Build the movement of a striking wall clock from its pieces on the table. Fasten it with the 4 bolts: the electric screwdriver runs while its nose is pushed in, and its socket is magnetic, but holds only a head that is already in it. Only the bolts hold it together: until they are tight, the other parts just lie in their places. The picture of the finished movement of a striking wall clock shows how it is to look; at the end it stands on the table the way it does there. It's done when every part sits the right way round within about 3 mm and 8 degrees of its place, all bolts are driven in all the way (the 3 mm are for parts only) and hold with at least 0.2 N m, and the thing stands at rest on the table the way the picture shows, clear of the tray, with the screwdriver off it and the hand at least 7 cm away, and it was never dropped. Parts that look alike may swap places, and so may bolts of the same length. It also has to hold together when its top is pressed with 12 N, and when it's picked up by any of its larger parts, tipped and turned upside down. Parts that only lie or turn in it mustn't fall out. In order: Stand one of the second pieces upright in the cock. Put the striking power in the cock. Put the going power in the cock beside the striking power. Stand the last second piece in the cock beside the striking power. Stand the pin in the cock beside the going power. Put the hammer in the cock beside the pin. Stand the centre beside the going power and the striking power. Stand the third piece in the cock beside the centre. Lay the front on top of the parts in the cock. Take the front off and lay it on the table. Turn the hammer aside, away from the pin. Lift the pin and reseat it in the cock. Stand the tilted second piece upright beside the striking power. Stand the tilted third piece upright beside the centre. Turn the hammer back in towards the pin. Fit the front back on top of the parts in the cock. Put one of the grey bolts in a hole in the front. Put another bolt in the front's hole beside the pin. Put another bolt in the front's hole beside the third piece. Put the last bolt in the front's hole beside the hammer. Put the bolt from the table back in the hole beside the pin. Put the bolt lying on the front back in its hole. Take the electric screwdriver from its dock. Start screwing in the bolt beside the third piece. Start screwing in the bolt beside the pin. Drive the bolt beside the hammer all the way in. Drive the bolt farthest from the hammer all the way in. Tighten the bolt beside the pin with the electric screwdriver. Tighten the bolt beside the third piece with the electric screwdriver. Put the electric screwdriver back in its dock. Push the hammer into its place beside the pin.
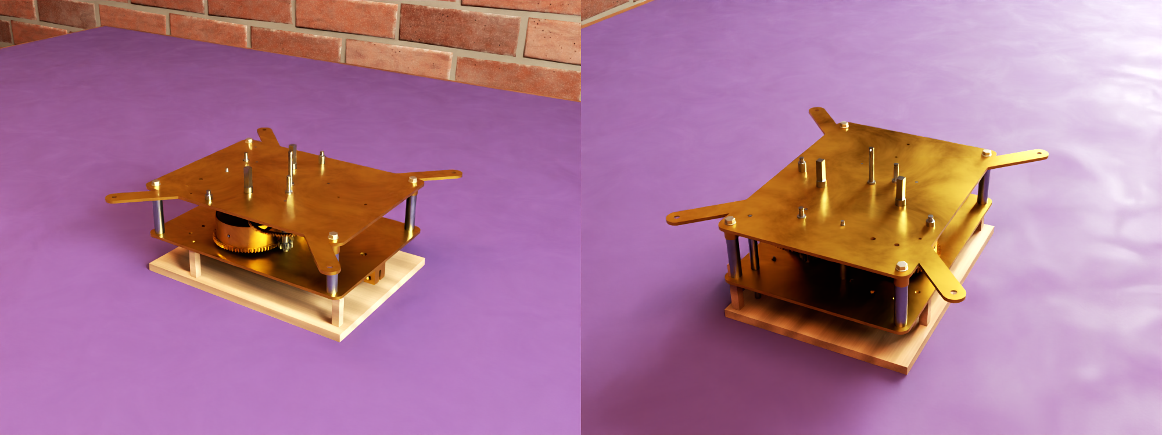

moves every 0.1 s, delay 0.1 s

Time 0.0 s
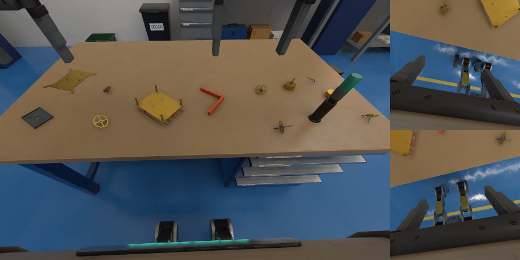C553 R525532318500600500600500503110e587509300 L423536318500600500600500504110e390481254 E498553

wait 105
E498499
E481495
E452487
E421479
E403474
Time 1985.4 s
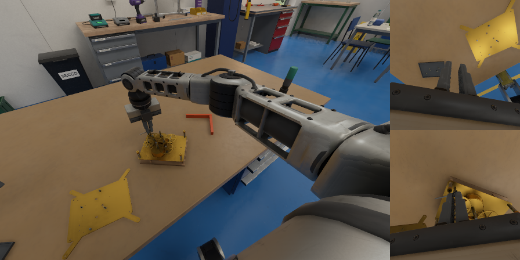C545 R454605352498600500585502553004e519543320 L392576282500600500597500476015e375536213 E475545

R501500500500485499500
R501500501500484499500
R501500501500484500500
R501499501500484500500
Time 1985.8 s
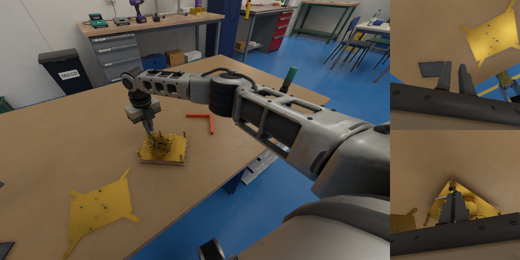C545 R454605352499600499569501572004e519543320 L392576282500600500597500476015e375536214 E475545

R501500501500484500500
R500500501500485500500
R500500501500485500500
R500500501500484500500e499496500
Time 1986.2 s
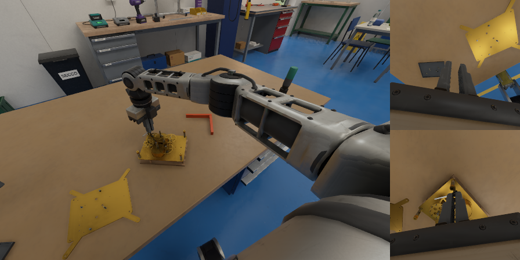C545 R455604353499600499550502587004e519543320 L392576282500600500597500476015e375536214 E475545

R501500501500484500500
R501500500501485500500
R500500500501489499500
hold
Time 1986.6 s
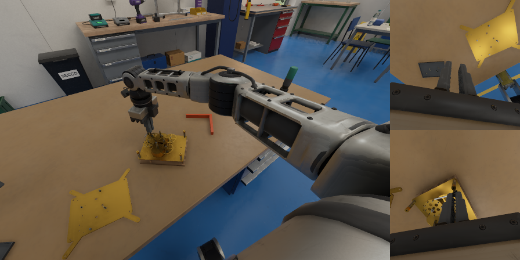C545 R455604353499600499528501596004e519542320 L392576282500600500597500476015e375536214 E475545

R500500500
hold
hold
R500500500499500500500
hold
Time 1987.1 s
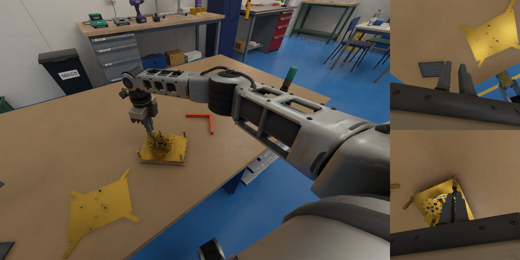C545 R455605353500600499524501597004e518542320 L392576282500600500597500476015e375536214 E475545

hold
hold
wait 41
R500500500500499500500
R500499500500496500500
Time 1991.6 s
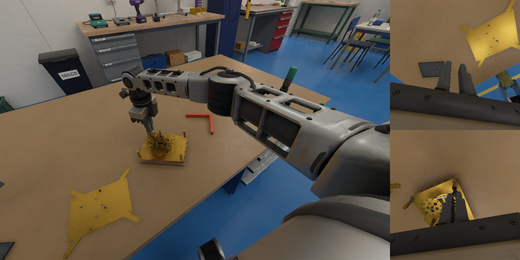C545 R455605353500600498524502597004e518542320 L392576282500600500597500476015e375536214 E475545

R500499500500492500500
R499499500500489500500
R499500500500487500500
R500500500500486501500
